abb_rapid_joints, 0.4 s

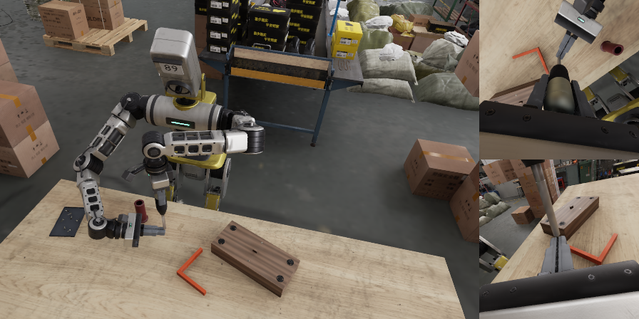R joints 57 22 -68 66 -42 70 -91, 455 41 149, -33 92 -21, 94 34 0, 2. L joints 117 19 -98 84 -65 94 8, 451 52 329, 0 -1 -100, -82 -57 0, 36. Torso joints 386. Base. Camera 1074 384 1077, -75 -11 -65, -20 98 7
T_ROB_R: MoveAbsJ [57.0,22.2,-68.1,65.9,-42.4,70.1,-91.1], vmax, fine, tool0;
T_ROB_R: g_MoveTo 1.6;
T_ROB_L: MoveAbsJ [117.1,19.3,-97.8,83.6,-64.8,94.1,8.0], vmax, fine, tool0;
T_ROB_L: g_MoveTo 35.7;
Set_torso [385.6];
Set_base [0.0,0.0,0.0];

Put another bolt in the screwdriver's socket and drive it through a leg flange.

T_ROB_R: MoveAbsJ [57.1,22.3,-68.1,66.1,-42.3,70.0,-90.9], vmax, fine, tool0;
T_ROB_R: g_MoveTo 0.0;
T_ROB_L: MoveAbsJ [117.9,19.0,-98.8,83.5,-64.0,93.6,5.0], vmax, fine, tool0;
T_ROB_L: g_MoveTo 25.6;
Set_torso [384.2];
